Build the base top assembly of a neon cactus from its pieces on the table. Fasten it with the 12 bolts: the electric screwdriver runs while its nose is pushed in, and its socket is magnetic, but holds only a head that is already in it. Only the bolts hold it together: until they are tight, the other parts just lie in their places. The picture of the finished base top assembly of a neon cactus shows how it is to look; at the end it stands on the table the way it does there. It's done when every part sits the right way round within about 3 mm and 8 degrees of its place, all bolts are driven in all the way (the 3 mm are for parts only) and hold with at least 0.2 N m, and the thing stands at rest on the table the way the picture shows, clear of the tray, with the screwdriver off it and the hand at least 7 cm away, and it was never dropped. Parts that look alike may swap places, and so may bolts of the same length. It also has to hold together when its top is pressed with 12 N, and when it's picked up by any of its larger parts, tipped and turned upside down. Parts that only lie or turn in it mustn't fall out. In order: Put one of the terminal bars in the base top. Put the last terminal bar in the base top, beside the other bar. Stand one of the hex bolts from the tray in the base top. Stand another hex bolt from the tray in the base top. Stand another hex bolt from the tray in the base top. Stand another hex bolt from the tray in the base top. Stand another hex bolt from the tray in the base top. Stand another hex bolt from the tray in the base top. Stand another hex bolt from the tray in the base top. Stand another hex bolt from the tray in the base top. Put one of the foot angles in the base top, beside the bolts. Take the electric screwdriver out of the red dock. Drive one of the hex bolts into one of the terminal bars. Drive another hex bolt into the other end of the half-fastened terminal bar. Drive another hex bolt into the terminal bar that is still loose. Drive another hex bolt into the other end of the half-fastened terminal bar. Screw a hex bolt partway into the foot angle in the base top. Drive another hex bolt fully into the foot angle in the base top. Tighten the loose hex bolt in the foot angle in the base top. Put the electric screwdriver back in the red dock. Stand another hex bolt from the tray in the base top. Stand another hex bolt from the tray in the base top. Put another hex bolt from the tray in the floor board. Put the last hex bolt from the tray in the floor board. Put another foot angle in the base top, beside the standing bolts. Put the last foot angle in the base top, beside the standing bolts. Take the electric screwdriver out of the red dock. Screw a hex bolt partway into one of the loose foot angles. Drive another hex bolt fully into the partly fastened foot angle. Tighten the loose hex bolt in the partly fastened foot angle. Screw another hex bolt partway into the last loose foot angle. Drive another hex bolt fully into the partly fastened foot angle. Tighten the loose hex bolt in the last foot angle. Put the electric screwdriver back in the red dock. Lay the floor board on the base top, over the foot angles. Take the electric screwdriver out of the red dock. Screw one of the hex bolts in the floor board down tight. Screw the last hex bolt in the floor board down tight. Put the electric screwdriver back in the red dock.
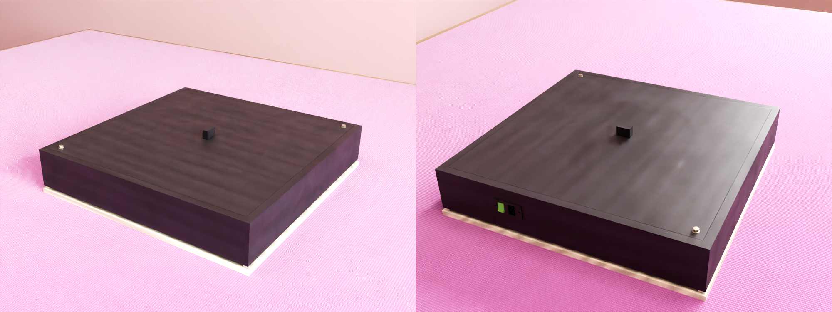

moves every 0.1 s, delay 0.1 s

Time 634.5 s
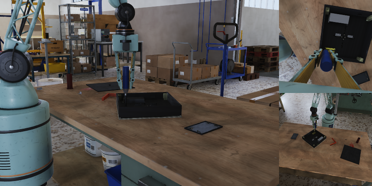C512 R482564585500600502599500513031e415383565

hold
hold
R500502500
hold
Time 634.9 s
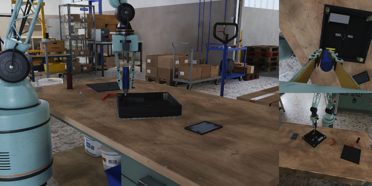C512 R482564585500600502599500513031e415383565

hold
hold
R500503500
hold
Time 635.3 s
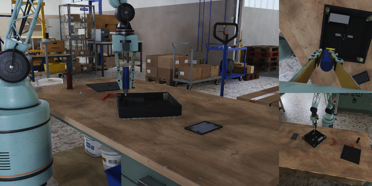C512 R482564585500600502599499513031e415383566

hold
R500502499
hold
hold
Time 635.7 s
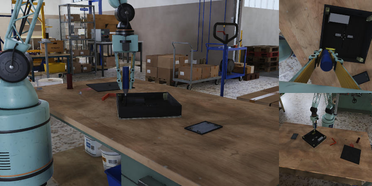C512 R482564585500600502599499513031e415383565

R500503499
hold
hold
hold
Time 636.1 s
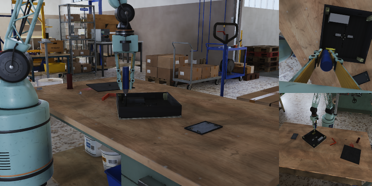C512 R482564585500600502599499512031e416383565

hold
hold
hold
hold
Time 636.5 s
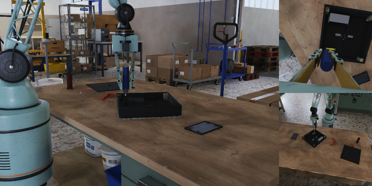C512 R482564585500600502599499512031e416383565

hold
R500503500
hold
hold
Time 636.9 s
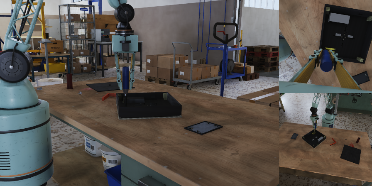C512 R482565585500600502599499513031e416383566

hold
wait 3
R500501500
R500498500
R500497500
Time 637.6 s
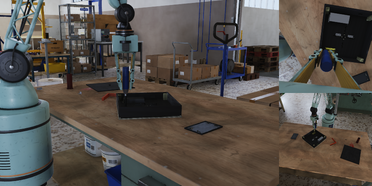C512 R482564585500600502599499513031e415383565

hold
hold
hold
hold
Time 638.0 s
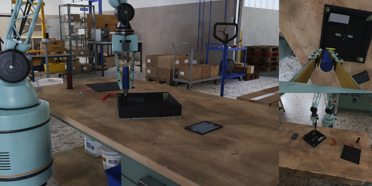C512 R482564585501600502599499513031e415383565

hold
hold
hold
hold
hold
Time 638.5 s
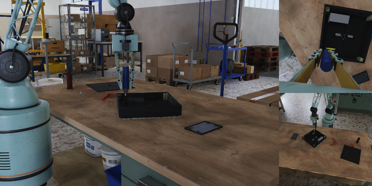C512 R482564585501600502599499512031e415383565

hold
hold
hold
hold
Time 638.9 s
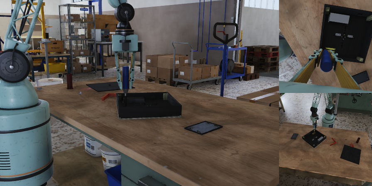C512 R482564585500600502599499513031e415383565

hold
hold
hold
hold
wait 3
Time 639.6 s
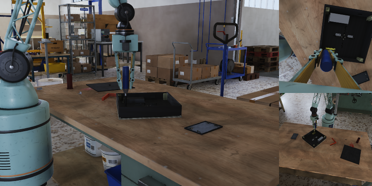C512 R482564585501600502599499513031e415383565

hold
hold
hold
hold
hold
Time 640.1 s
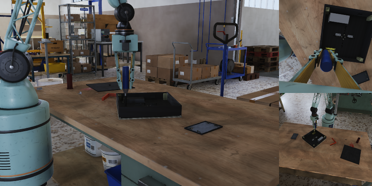C512 R482564585501600502599499513031e415383565

hold
hold
hold
hold
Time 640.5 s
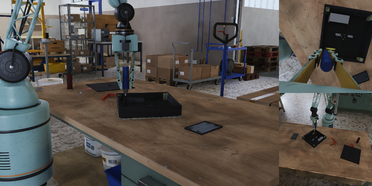C512 R482564585501600502599499513031e415383565

hold
hold
hold
hold
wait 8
